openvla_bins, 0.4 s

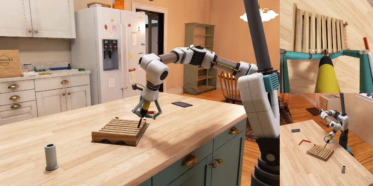R 7 131 1108, -25 78 57, 68 -28 68, 20, tips 0 -17 166, 13 7 166, -16 8 166. Base. Camera 446, -1 -98 -20

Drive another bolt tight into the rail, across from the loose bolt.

137 119 124 128 128 128 8 128 128 128 128 128 128 128 128 129 128 128 128
